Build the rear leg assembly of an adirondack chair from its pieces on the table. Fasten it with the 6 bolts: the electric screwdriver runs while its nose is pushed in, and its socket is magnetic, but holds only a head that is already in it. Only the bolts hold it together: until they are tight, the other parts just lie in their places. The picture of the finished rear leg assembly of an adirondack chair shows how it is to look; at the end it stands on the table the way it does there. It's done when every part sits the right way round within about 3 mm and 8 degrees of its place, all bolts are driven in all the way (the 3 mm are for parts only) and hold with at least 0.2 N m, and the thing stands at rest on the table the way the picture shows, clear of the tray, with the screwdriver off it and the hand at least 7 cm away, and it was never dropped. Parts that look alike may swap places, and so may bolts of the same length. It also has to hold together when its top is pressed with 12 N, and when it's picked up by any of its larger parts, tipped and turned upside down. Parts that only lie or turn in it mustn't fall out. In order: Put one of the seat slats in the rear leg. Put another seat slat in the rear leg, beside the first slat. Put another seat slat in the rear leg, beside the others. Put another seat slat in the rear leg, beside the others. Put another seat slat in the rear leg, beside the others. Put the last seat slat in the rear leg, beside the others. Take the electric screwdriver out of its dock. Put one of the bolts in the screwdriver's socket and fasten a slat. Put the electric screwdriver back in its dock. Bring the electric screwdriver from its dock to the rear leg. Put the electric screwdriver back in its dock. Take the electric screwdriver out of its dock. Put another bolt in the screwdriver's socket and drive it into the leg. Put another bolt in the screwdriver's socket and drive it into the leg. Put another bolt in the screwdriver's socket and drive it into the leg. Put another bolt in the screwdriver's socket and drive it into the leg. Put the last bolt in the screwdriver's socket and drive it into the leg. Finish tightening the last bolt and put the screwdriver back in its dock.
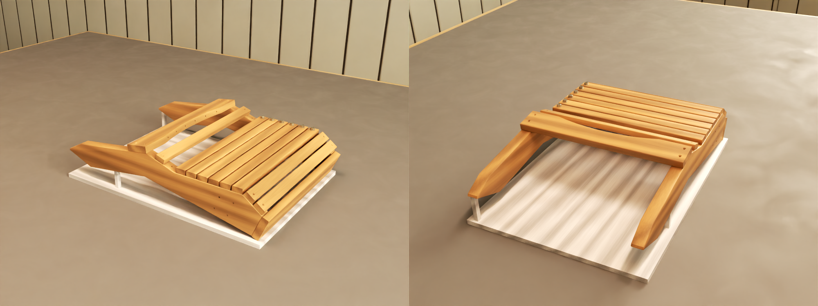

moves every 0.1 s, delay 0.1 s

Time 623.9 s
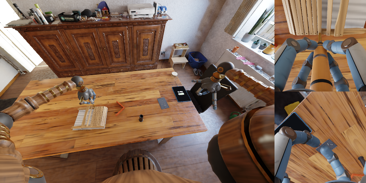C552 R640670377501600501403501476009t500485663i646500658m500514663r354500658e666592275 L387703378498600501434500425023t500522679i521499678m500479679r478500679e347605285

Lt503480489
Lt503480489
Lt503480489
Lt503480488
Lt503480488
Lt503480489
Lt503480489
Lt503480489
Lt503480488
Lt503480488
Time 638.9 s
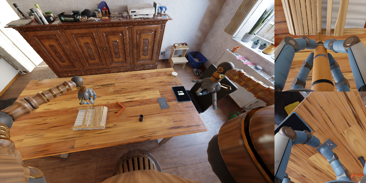C552 R640670377501600501403501476009t500485663i646500658m500514663r354500658e666592275 L387703378498600501434500425030t500525679i524499678m500476679r474500679e347604286

hold
L498500499
hold
L499502498
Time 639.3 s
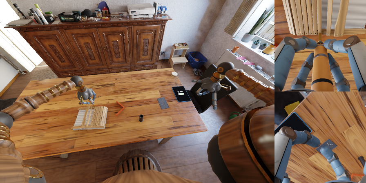C552 R640670377501600501403501476009t500485663i646500658m500514663r354500658e666592275 L386703379500600500434500425030t500525679i524499678m500476679r474500679e347604286

hold
hold
hold
hold
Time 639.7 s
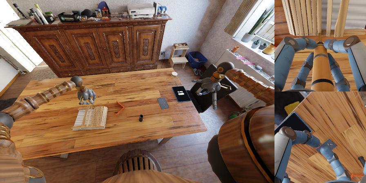C552 R640670377501600501403501476009t500485663i646500658m500514663r354500658e666592275 L386704378500600500434500425030t500525679i524499678m500476679r474500679e347605286

hold
hold
hold
hold
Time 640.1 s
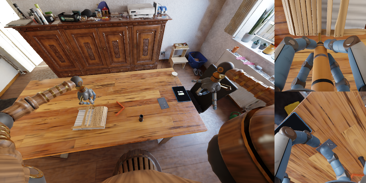C552 R640670377501600501403501476009t500485663i646500658m500514663r354500658e666592275 L386704378500600500434500425030t500525679i524499678m500476679r474500679e347605286

L500500499
L500501499
hold
L499500499
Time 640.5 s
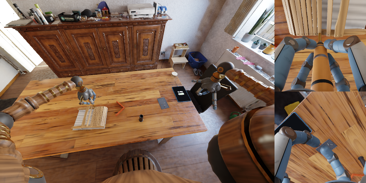C552 R640670377501600501403501476009t500485663i646500658m500514663r354500658e666592275 L386704378500600500434500425030t500525679i524499678m500476679r474500679e347605286

hold
hold
hold
hold
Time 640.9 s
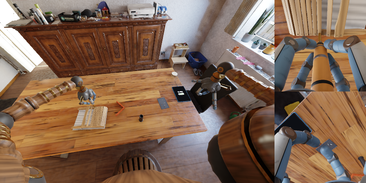C552 R640670377501600501403501476009t500485663i646500658m500514663r354500658e666592275 L386704378500600500434500425030t500525679i524499678m500476679r474500679e347605286

hold
L500500499
L500501499
hold
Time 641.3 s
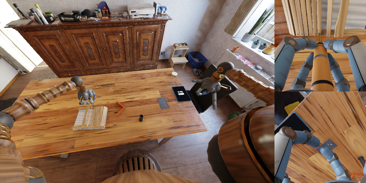C552 R640670377501600501403501476009t500485663i646500658m500514663r354500658e666592275 L386704379500600500434500425030t500525679i524499678m500476679r474500679e347605286

hold
hold
hold
hold
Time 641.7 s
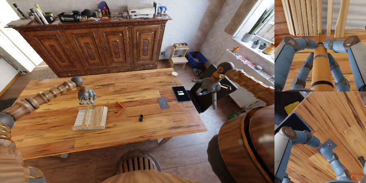C552 R639670377501600501403501476009t500485663i646500658m500514663r354500658e666592275 L387704379500600500434500425030t500525679i524499678m500476679r474500679e347605286

hold
L499501499
hold
hold
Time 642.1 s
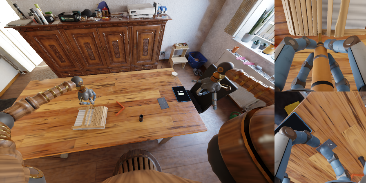C552 R639670377501600501403501476009t500485663i646500658m500514663r354500658e666592275 L386704379500600500434500425030t500525679i524499678m500476679r474500679e347605286

L500501499
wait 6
Lt500500501
hold
hold
hold
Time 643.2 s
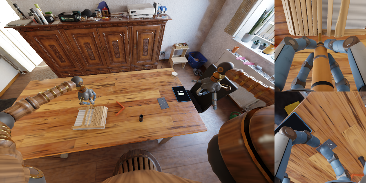C552 R639670377501600501403501476009t500485663i646500658m500514663r354500658e666592275 L387705379500600500434500425030t500526679i524499678m500476679r474500679e347605286

Lt500500499
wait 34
Li501501501m500501500r501500500
Lt500495500i496501501m500504500r505500500
hold
Lt500499499i499500499m500503499r502500499
Lt500495496i493500495m500509494r508500495
L499505499t500491494i486500492m500516491r514500492
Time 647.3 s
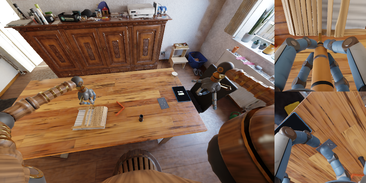C552 R639670377501600501403501476009t500485663i646500658m500514663r354500658e666592275 L387705379500600500434500425028t500524679i523500679m500477680r476500679e347605286

L499510498t500488494i483500491m500518490r517500491
L499510498
Lr516499491
Li485508492m508516491r515492492
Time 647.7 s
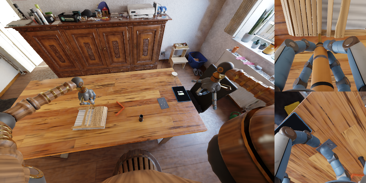C552 R639670377501600501403501476009t500485663i646500658m500514663r354500658e666592276 L386706379500600500434500425023t500523678i521491677m492481677r479506677e347606286

Lt500489494i487518493m514512494r512489494
Li489516494m510510494r511494494
Li494517497m507507496
Lr505498497
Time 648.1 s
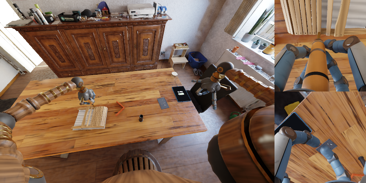C552 R639670377501600501403501476009t500485663i646500658m500514663r354500658e666592275 L386706380499600501434501425015t500524678i510484671m495489673r488502673e347606286

Lt500489495m505506497r505497497
hold
Li495509498
Li494508498r505497498
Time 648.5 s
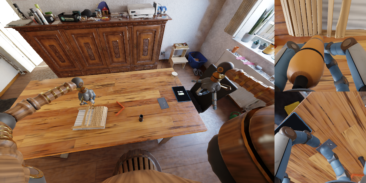C552 R639670377501600501403501476009t500485663i646500658m500514663r354500658e666592276 L386707379500600501434501425005t500515674i512494672m497490673r489503672e348607286

Lm502506497r505497498
Lr505498498
Li495500497m501507496r505498497
Lt500496498
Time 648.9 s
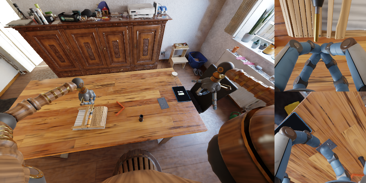C552 R640670377501600501403501476009t500485663i646500658m500514663r354500658e666592275 L386708378500600500434500425005t500514674i510501673m499490673r489502673e348607286

hold
Li495499497r505498497
hold
hold
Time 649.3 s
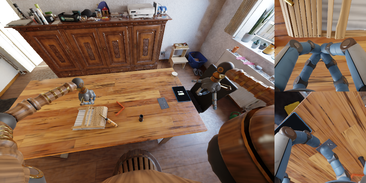C552 R640670377501600501403501476009t500485663i646500658m500514663r354500658e666592275 L386708378500600500434500425005t500514674i510501673m499490673r490502673e348607286

Lm501508496
hold
hold
Lr506498497
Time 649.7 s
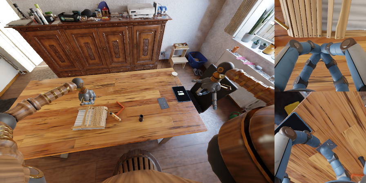C552 R640670377501600501403501476009t500485663i646500658m500514663r354500658e666592275 L386708378500600500434500425005t500514674i510501673m499490673r490502673e348607286

Li494499497
hold
hold
hold
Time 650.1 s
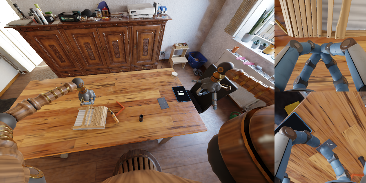C552 R640670377501600501403501476009t500485663i646500658m500514663r354500658e666592275 L386708378500600500434500425005t500514674i510501673m499490674r490502673e348607286

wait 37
L500500497t500498499i497499498m501505497r503498498
L500500494t500509502i509499502m501492501r491498502
L499500490t500521504i525499505m501476505r475498505
L499500483t500526504i530500506m501470505r470498506
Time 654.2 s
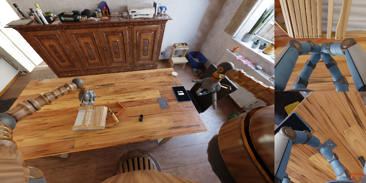C552 R640670377501600501403501476009t500485663i646500658m500514663r354500658e666592275 L387708377500600500434500425008t500516675i512500673m499488674r488502673e348607285

L499500477i523500504e492498487
L499499472
L499499469t500502500
L499500468499500499500
